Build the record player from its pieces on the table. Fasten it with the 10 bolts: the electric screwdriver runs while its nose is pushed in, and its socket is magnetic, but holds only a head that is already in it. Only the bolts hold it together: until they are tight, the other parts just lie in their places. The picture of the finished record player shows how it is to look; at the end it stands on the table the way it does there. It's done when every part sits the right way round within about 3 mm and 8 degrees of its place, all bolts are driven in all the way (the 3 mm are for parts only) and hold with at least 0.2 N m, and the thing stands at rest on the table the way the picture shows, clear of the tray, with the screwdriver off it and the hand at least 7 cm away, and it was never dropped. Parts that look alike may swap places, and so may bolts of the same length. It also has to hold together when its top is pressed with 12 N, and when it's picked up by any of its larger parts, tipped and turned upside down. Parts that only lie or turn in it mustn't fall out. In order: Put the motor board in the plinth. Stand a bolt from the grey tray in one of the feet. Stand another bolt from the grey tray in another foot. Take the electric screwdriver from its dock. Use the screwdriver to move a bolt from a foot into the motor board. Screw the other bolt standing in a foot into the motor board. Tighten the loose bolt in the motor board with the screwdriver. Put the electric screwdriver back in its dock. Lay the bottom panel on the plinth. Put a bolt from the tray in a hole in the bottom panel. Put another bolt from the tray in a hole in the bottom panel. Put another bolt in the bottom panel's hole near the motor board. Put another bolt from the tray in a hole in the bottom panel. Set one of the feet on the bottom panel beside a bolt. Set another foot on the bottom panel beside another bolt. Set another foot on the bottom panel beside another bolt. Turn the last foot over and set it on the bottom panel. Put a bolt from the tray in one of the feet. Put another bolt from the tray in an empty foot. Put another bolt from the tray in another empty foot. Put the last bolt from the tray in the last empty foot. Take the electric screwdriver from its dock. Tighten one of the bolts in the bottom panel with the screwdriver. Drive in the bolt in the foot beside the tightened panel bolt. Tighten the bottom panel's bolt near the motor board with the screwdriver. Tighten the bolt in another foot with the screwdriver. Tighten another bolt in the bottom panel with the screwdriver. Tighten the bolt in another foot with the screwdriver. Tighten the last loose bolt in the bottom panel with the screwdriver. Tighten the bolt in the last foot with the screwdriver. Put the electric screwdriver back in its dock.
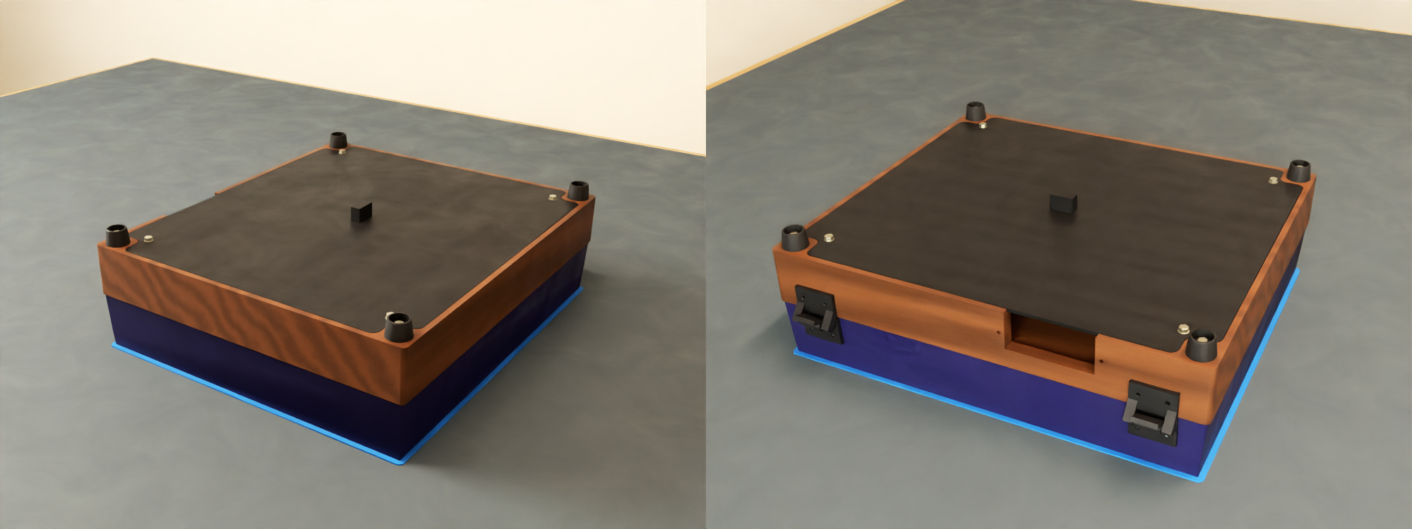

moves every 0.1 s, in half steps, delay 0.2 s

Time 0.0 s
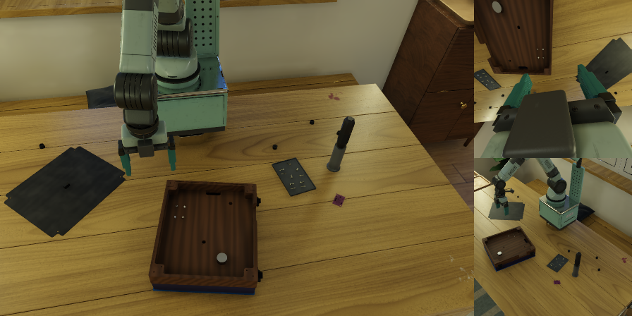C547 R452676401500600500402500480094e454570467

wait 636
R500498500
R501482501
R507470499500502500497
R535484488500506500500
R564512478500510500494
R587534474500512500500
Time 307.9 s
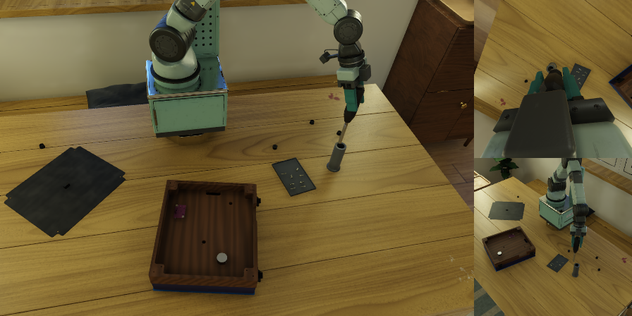C547 R592672465530593479443500418038e508576500

R500516500
hold
hold
hold
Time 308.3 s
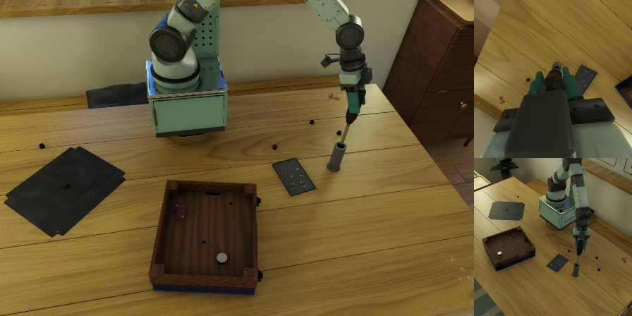C547 R595677468532593481447501415038e511578500

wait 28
R499506501
R500518503
R500536503
R501552501
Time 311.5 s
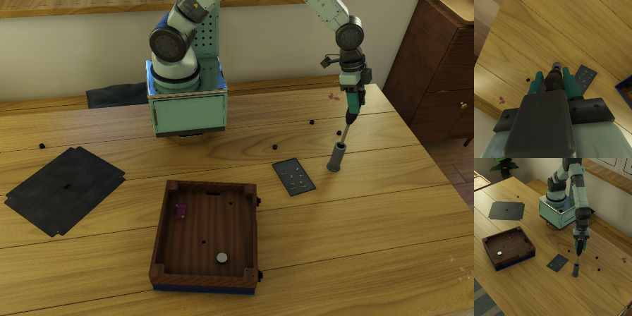C547 R595678468532593481446501416038e511579500

R500560500
R499562501
R499562501
R500562500
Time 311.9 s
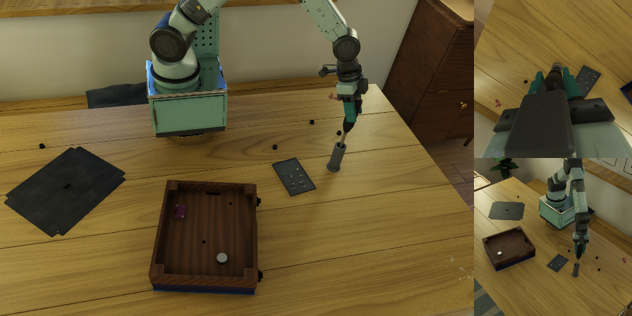C547 R595688468532593481446501416038e516582499

R500556500
R500542500
R501522499
hold
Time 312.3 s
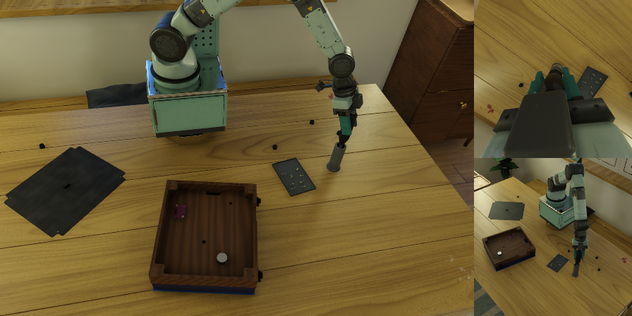C547 R595701468532593481446501416038e522589498

R500500500
hold
hold
hold
hold
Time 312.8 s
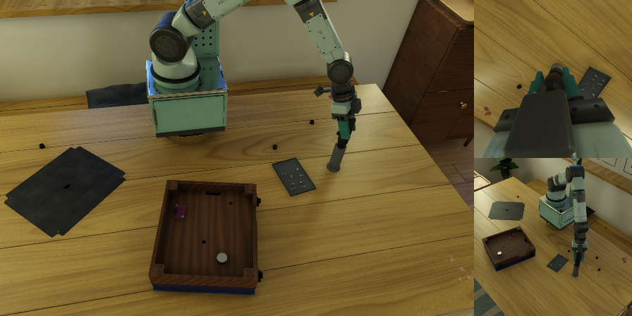C547 R596704468532593481446501416038e524591498

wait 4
R499500499
R499502499
R497504500
hold
R497502500
hold
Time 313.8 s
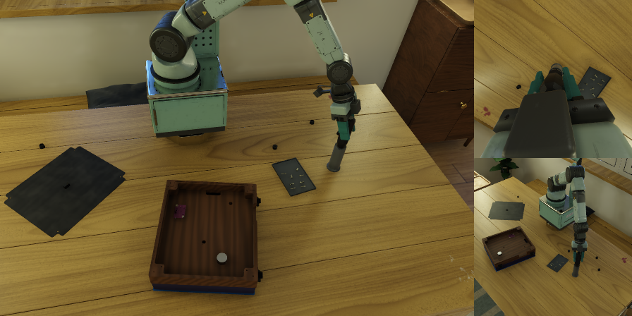C547 R595705468532593481446501416038e524591498

R499502501
R500502500
hold
R500498500
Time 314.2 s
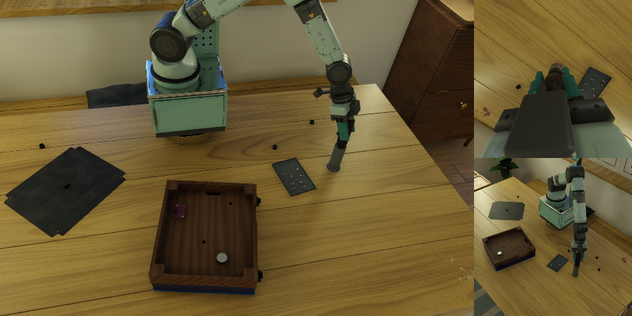C547 R595705468532593481446501416038e524591498

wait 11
R497500500500500500516
hold
hold
hold
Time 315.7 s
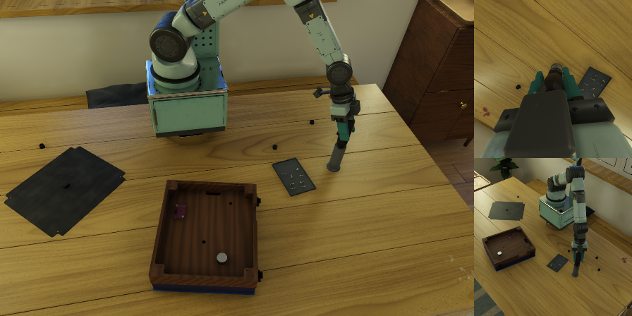C547 R595705468532593481446501416038e524591498

R500500500
hold
hold
hold
hold
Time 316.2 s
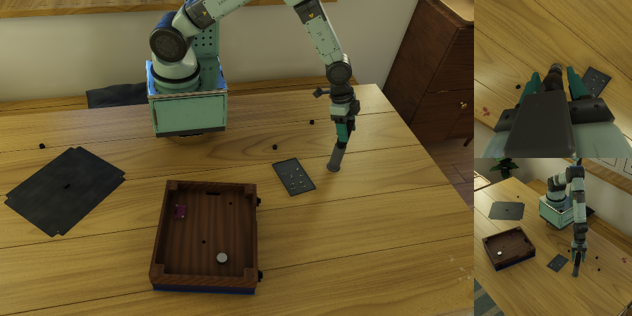C547 R595705468532593481446501416054e524591498

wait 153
R500490500
R499474499
R497448497
R499422499
R499402496
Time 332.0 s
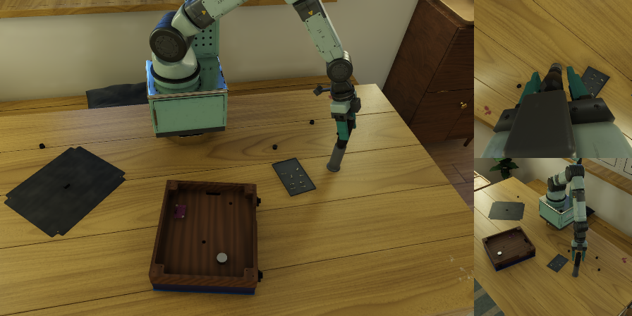C547 R595702468532593481446501416054e523590498

R498392491
R486412469501504501503
R470448439501510501500
R453488411501516504500
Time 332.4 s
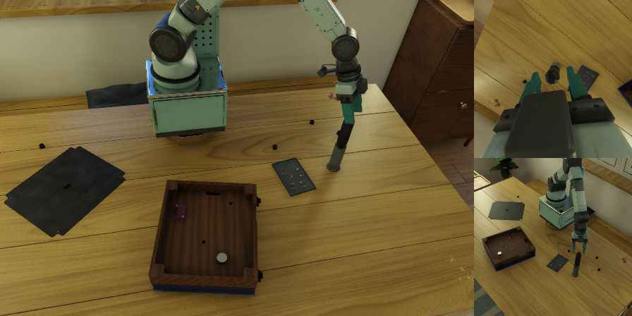C547 R594682467532593481446501416054e514581498

R446510406501516504496
R441516403503516503494
R438518406503516503500
R432518408503518503500
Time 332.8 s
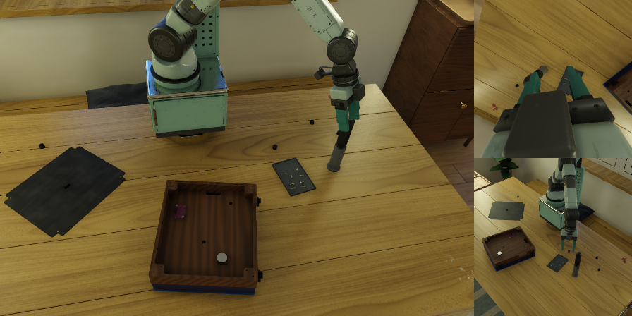C547 R585679449528594479438501421052e508578492

R429520414503518503500
R428520419503516503500
R424522418503516503500
R421522420503516503497
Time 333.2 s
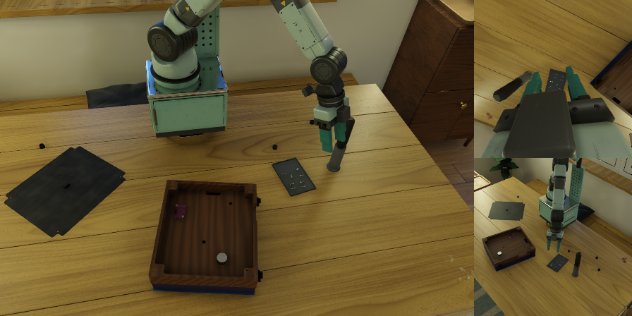C547 R571683431523595478429501430051e505578483

R418524423503518503507
R417522427503518503505
R416524433503516503500
R412522437503516503500
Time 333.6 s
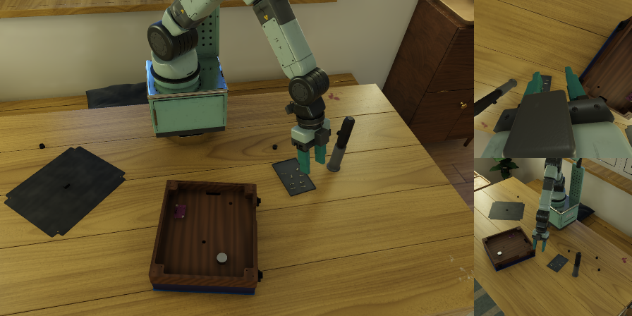C547 R554688415519596478421501439048e500579474

R409520442503518503500
R407518446503518503500
R403520447504518502500
R401520452504518502497
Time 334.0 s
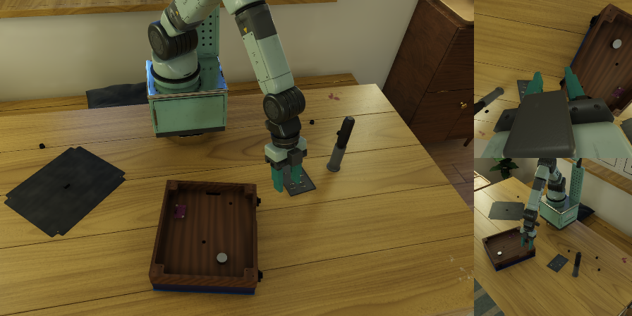C547 R536692402514596478414501449046e494581466

R398518457504516502507
R393520461503516503500
R394520465503518503500
R394522471505520503500
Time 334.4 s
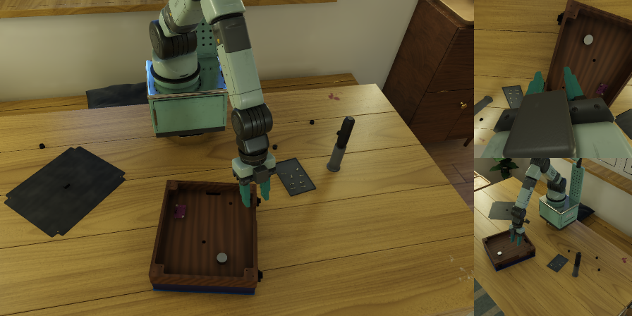C547 R515696393511597479409501459043e485582459

R394524477504518502500
R393524482504518502497
R396522485504518502500
R394522489504518502500
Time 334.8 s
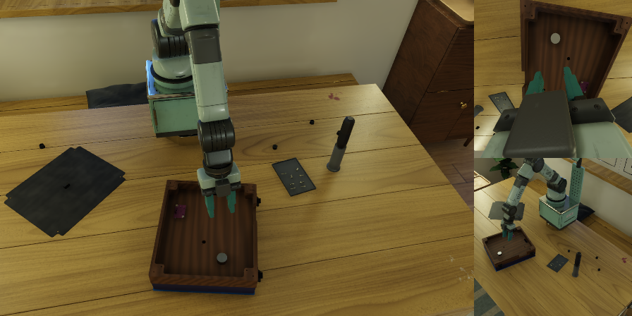C547 R493701387507598481404501472043e476583453

R391524495504518502500
R388524500504518502497
R385522503504518502507
R386522507504518502500
